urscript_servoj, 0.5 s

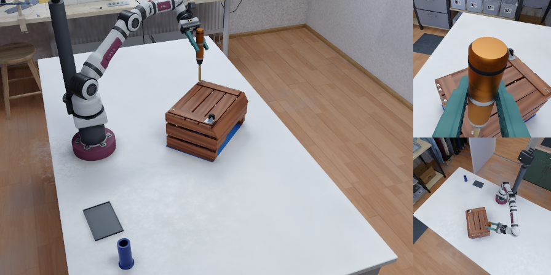R joints -32 50 48 -108 135 -121, 481 73 334, 14 -87 -47, -99 -16 0, 31. Camera -82 -1475 1144, 28 74 -61, 94 -35 2
servoj([-0.5672, 0.8733, 0.8419, -1.8835, 2.3542, -2.1114])
rq_move(157)

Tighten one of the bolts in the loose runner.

servoj([-0.5667, 0.8762, 0.8587, -1.8640, 2.3343, -2.0800])
rq_move(255)
